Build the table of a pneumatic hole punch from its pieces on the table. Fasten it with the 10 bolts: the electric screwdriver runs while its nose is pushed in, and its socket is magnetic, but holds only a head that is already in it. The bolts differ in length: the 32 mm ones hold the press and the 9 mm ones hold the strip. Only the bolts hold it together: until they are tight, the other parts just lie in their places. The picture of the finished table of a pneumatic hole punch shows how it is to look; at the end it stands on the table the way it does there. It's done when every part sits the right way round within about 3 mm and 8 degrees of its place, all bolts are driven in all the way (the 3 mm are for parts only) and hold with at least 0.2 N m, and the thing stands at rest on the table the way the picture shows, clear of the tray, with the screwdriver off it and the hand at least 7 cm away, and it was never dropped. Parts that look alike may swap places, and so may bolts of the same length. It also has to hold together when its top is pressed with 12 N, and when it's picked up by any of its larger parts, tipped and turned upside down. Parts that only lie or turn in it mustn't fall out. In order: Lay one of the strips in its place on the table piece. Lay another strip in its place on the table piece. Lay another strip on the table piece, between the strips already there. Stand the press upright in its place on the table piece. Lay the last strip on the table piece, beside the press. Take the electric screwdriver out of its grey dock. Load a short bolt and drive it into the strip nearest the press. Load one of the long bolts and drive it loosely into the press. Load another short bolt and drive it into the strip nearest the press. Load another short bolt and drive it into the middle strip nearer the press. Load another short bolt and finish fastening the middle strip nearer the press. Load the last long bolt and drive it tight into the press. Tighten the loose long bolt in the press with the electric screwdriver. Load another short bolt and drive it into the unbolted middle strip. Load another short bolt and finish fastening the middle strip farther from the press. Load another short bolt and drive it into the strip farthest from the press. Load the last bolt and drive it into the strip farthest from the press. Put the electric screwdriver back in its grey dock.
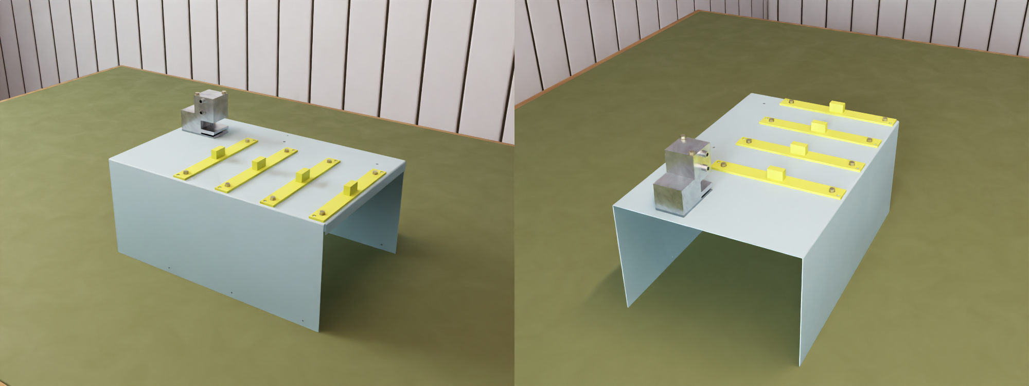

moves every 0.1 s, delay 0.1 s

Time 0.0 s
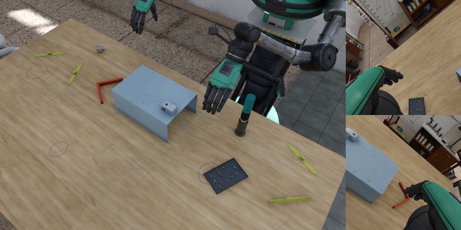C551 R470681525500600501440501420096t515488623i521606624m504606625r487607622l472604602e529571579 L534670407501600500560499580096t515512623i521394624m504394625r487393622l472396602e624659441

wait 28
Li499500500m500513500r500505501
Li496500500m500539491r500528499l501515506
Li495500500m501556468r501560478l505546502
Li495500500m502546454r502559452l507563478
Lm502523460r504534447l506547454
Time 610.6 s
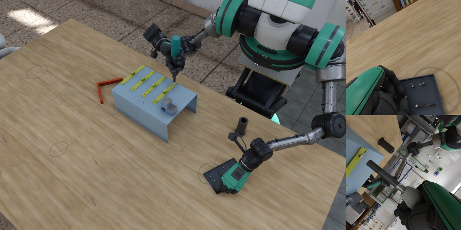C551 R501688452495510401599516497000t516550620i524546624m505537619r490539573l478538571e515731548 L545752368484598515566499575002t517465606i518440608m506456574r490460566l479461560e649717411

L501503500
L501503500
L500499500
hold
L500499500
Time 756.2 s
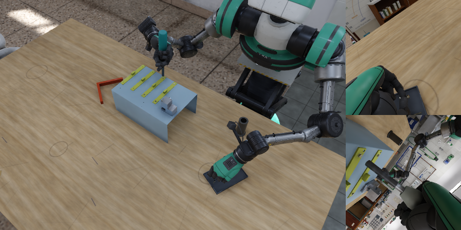C551 R486687462478510403597516479000t516550620i524546624m505537618r490539572l478538570e518732551 L539743376488598518581499558000t518461606i519449608m507456567r490459560l478460554e643714409

hold
hold
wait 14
Lt500498499
hold
hold
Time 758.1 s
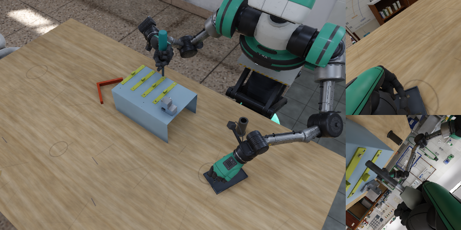C551 R486687462478510403597516479000t516550620i524546624m505537618r490539572l478538570e518732551 L539743376488598518581499558000t518462606i519449608m507456567r490459560l478460554e643714409

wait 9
L502500499
L508506496500497500500
L514512492500493500500
L517515490500491501500
L517515491500492501500
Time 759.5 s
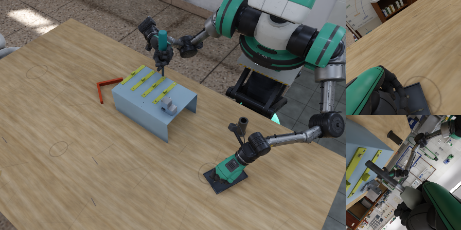C551 R486687462478510403597516479000t516550620i524546624m505537618r490539572l478538570e518732551 L542745374488598518578499562000t518462606i519449608m507456567r490459560l478460554e646716410

L511512495500495500500
L503508498
L499506500
L499505501
hold
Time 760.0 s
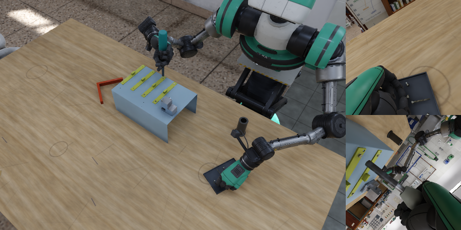C551 R486687462478510403597516479000t516550620i524546624m505537618r490539572l478538570e518732551 L546751371486598517573499568000t518461606i519449608m507456567r490459560l478460554e649718411

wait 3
L500500500
hold
hold
L500500500
L500502500
L500503500
L500503501
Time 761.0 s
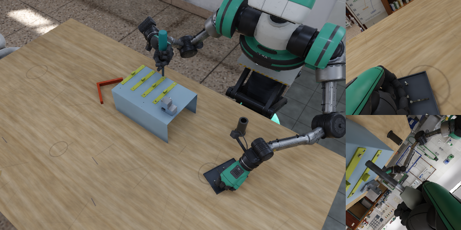C551 R486687462478510403597516479000t516550620i524546624m505537618r490539572l478538570e518732551 L545752371486598517573499568000t518461606i519449608m507456567r490459560l478460554e649718411

L500503501
L500499500
hold
hold
hold
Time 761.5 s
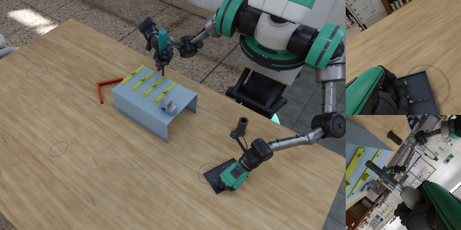C551 R486688462478510403597516479000t515550620i524546624m505537618r490539572l478538570e518732551 L545753371486598517573499568000t518462606i519449608m507456567r490459560l478460554e649718411

hold
hold
hold
Lt500499499i500501499
Lt500499500i500501500
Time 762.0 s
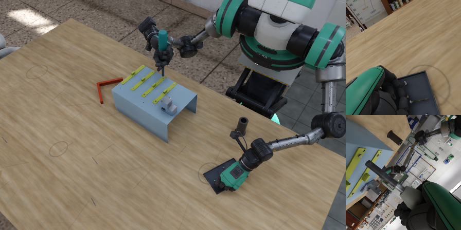C551 R486687462478510403597516479000t515550620i524546624m505537618r490539572l478538570e518732551 L545753371486598517573499568000t518462606i519449608m507456567r490459560l478460554e649718411

L501500501t500501500i500499500
Lt500502500i500498500
Lt500503500i500497500
Lt500504500i499496500
Lt500505501i499493500m500500502r500500502l500500502
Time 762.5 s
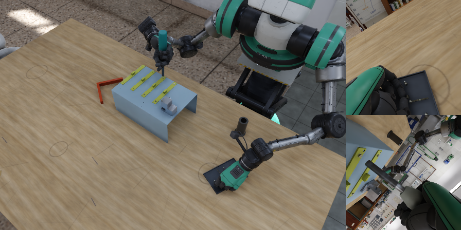C551 R486687462478510403597516479000t515550620i524546624m505537618r490539572l478538570e518732551 L545753371486598517573499568000t518463606i519447608m507456567r490459560l478460554e649719411

L500499500m500501505r500501503
Li499495500r500502503l500500503
Lt500502500i500499500m499501504r500501503
Lt499502500m499500502
Lm500500502r500500502l500500501
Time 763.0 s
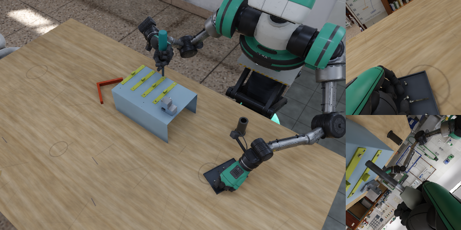C551 R486687462478510403597516479000t515550620i524546624m505537618r490539572l478538570e518732551 L545753371486598517573499568005t518468606i518440608m506457572r490460564l478460557e649718411

Lt499500500r500500502l501501502
Lt500499500
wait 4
L501496500
L503490500
L505482498t500499500
L506476498t500498500
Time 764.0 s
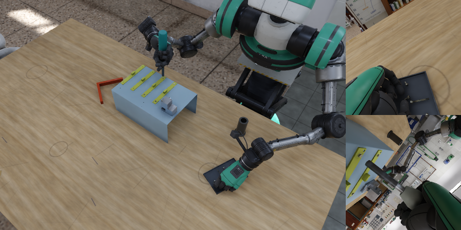C551 R486687462478510403597516479000t515550620i524545624m505537618r490539572l478538570e518732551 L546751371486598517573499568004t517468606i518440608m507457574r490460566l479461559e649718411

L505476498
L503482499
L502489499
hold
hold
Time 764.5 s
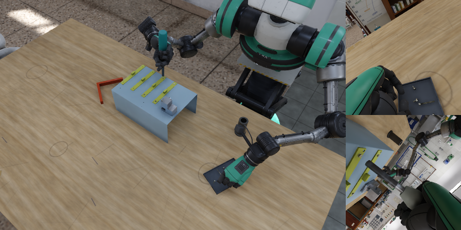C551 R486687462478510403597516479000t515550620i524545624m505537618r490539572l478538570e518732551 L548742370486598516573499568002t517466606i518440608m507457574r490460566l479461559e650715409

hold
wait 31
L500498500499500500500
L500494501498503499500
L499490503496507497500
L498490505494511496500
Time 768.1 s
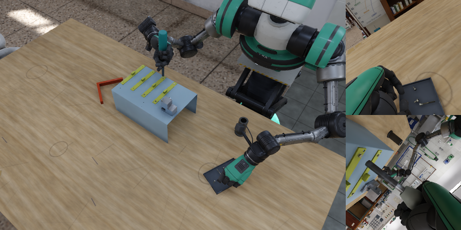C551 R486687462478510403597516479000t515550620i524545624m505537618r490539572l478538570e518732551 L548741370487598515574500567002t517466606i518440608m507457574r490460566l479461559e650715409

L497493507492514495500
L497498507491516494500
L497502507492515494500
L497507506494512495500
L498509504495509497500
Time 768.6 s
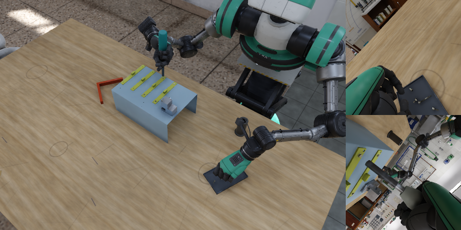C551 R486687462478510403597516479000t515550620i524545624m505537618r490539572l478538570e518732551 L547739373499600503589500545002t517466606i518440608m507457574r490460566l479461559e648712407

L499506502
hold
L501500501500500500500
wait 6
L500499500
hold
hold
hold
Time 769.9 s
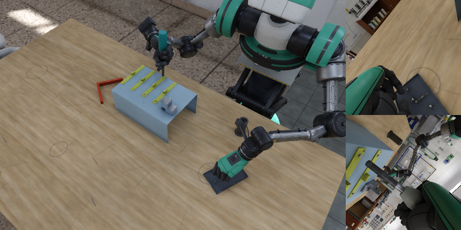C551 R486687462478510403597516479000t515550620i523545624m505537618r490539572l478538570e518732551 L546741374501600499592499540002t517466606i518440608m507457574r490460566l479461559e647712407

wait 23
L501500500
L500505502500498500500
L499511504500495500500
Rt514525484 L498518507500493500500
L498521507500492500500
L499519505500494500500
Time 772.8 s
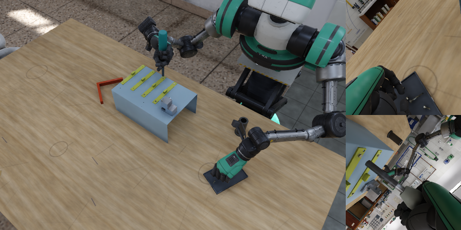C551 R486687462478510403597516479000t515550620i523545624m505537618r490539572l478538570e518732551 L546747375501600500589499547002t517466606i518440608m507457574r490460566l479461559e648714409

L500513502
L501506501
hold
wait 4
L501501500
L501502499
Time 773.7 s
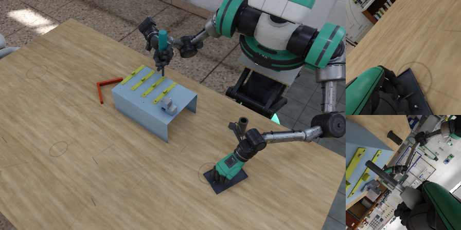C551 R486687462478510403597516479000t515550620i523545624m505537618r490539572l478538570e518732551 L546752376501600500587499550002t517466606i518440608m507457574r490460566l479461559e648717410

L500503499
L500503500
L500503501
L500499500
hold
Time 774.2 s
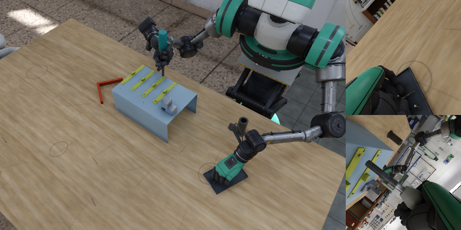C551 R486687462478510403597516479000t515550620i523545624m505537618r490539572l478538570e518732551 L546753376501600500587499550002t517466606i518440607m507457574r490460566l479461559e648717410

hold
hold
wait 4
L501501501
L500502501t500501500
L500503501t500496500i500505500
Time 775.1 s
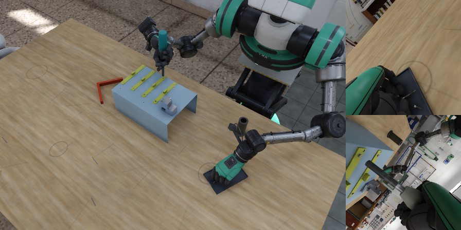C551 R486687462478510403597516479000t515550620i523545624m505537618r490539572l478538570e518732551 L546753376501600500587499550002t517466606i518440607m507457574r490460566l479461559e648717410

Li500504501
Li500504501
Lt500498500i500504501
Li500504500
Lt500498500i500504500
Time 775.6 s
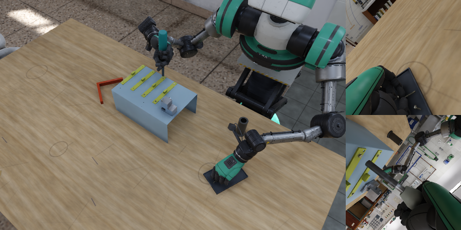C551 R486687462478510403597516479000t515550620i523545624m505537618r490539572l478538570e518732551 L545753376501600499587500550000t518462606i519446608m507457574r490460566l479461559e648717411

Lt500497500
Lt500500499i500501500
Lt501498498i501502499m500500498r500499498l500500498
Lm500500497r500500497
Lt500497499i500503499m500500497l500500497
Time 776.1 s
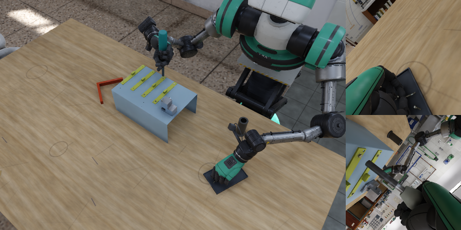C551 R486687462478510403597516479000t515550620i523545624m505537618r490539572l478538570e518732551 L545753376501600499587500550000t518461606i519448607m507457573r490460565l479461558e648717411

Lt500497499i500503499m500500497r500500497
Lm500500497r500500497l500500498
Lm500500497r500500497l500500498
Lm500500497r500500497l500499498
Lr500499498l500499498
Lm500499498
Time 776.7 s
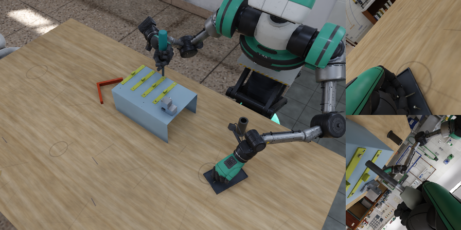C551 R486687462478510403597516479000t515550620i523545624m505537618r490539572l478538570e518732551 L545753376501600500587500550000t517461605i519448607m507457567r491460560l479460554e648717411

Lr499499499l500499499
Lr499499499
hold
Lr500499499
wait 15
L502500500t501498500
L502496500
L501492500t501499500
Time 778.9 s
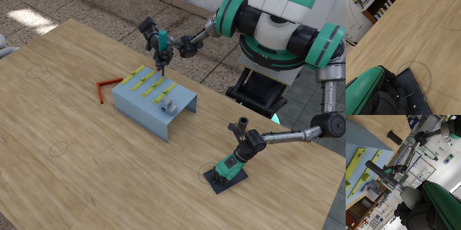C551 R486687462478510403597516479000t515550620i523545624m505537618r490539572l478538570e518732551 L546753376501600500587499550000t518460606i519448607m507456565r490458558l478459553e648717411

L501489500
L501491500r500500501
Lm500500501
hold
Ll501501501
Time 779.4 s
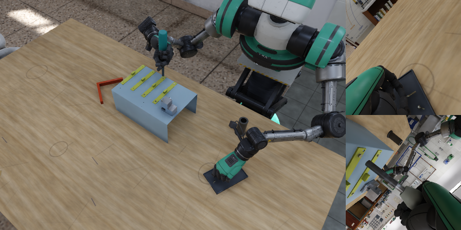C551 R486687462478510403597516479000t515550620i523545624m505537618r490539572l478538570e518732551 L546749376501600500587499550000t518461606i519448607m507456566r490458559l478459553e648716410

hold
Lt499499500
hold
hold
hold
hold
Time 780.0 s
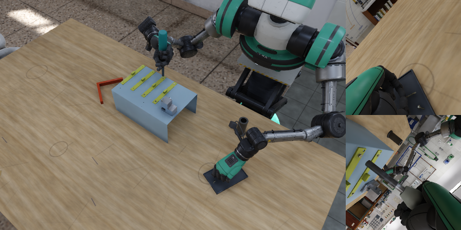C551 R486687462478510403597516479000t515550620i523545624m505537618r490539572l478538570e518732551 L546750376501600500587499550000t518461606i519448608m507456566r490458559l479460554e648716410

hold
Lm499500501
hold
hold
hold
hold
Lr500500501
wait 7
Lt500499500
hold
hold
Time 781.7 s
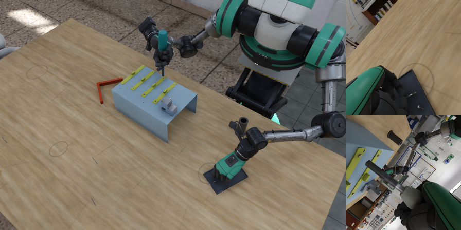C551 R486687462478510403597516479000t515550620i523545624m505537618r490539572l478538570e518732551 L546750376501600500587499550000t518461606i519448608m506456567r490458560l479460554e648716410

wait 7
L500500500500501500500
L501500500500503500500
L502499501500507500500
L504499501500513500500
L505499501500519500500
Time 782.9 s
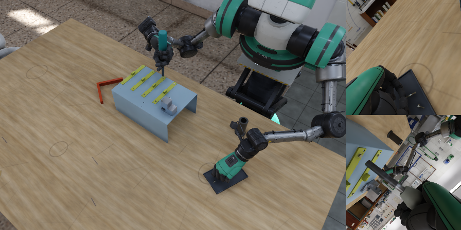C551 R486687462478510403597516479000t515550620i523545624m505537618r490539572l478538570e518732551 L546750376501600500588499547000t518461606i519448608m506456567r490458560l479460554e648716410

L506499501500523500500
L507499501500525501500
L507499501500526501500
L508499501500526500500
L507499502500526500500
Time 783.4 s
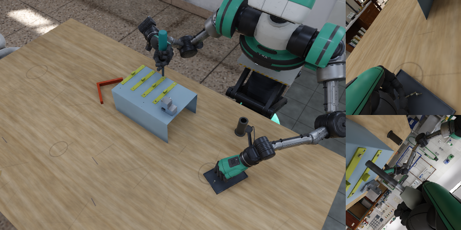C551 R486687462478510403597516479000t515550620i523545624m505537618r490539572l478538570e518732551 L549750377501600499600500507000t518461606i519448608m506456567r490458560l479460554e650714408

L507499503501526500500
L507499502501526500500
L507499502500526500500t501498499
L507499502500526500500
L507499502500526500500
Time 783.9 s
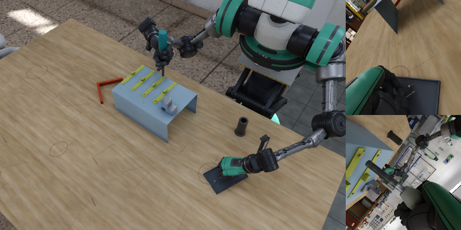C551 R486687462478510403597516479000t515550620i523545624m505537618r490539572l478538570e518732551 L553749377500600499592500461000t518461607i519448607m506456567r490458560l479460554e645711407

L506499502500526500500t500498499
L506499503500526499500
L506499503500526499500
L506499502500525500500
L505499502500523500500
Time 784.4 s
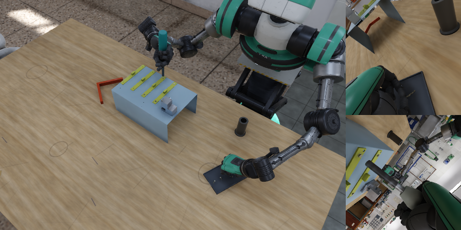C551 R486687462478510403597516479000t515550620i523545624m505537618r490539572l478538570e518732551 L557749378500600499565500424000t518461607i519448607m506456567r490458560l479460554e635706406

L505500502500519500500
L503500501500513500500
L502501500500507499500
L501502500499503499500
L501504500
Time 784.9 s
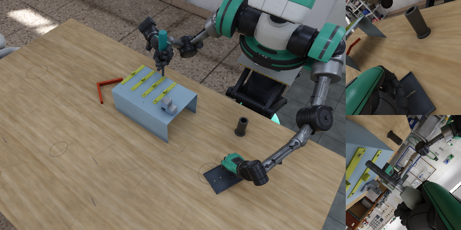C551 R486687462478510403597516479000t515550620i523545624m505537618r490539572l478538570e518732551 L559749379499600500541500409000t518461607i519448607m506456567r490458560l479460554e627702407

L501505500
L500505500
hold
hold
hold
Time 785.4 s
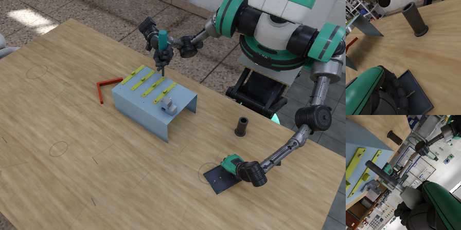C551 R486687462478510403597516479000t515551620i523545624m505537618r490539572l478538570e518732551 L559752379500600499539499408000t518461607i519448607m506456567r490458560l479460554e627702407

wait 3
L501501500
L501503500
L501504500
L500503501
L500499500
